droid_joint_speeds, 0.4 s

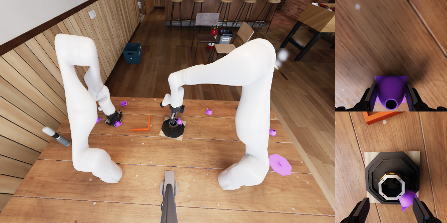R joints 45 30 6 98 -7 52 41, 396 -16 145, -2 4 -100, 97 -23 -3, 68. L joints 1 38 22 122 -32 25 -6, 415 420 23, 0 0 -100, 79 -62 0, 46. Camera -85 4 819, 62 3 -79, 5 -100 0

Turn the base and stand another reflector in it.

[0.06, 0.06, 0.01, 0.03, 0.06, -0.10, -0.05, 0.21, 0.00, 0.00, 0.00, 0.00, 0.00, 0.00, 0.00, 0.53]
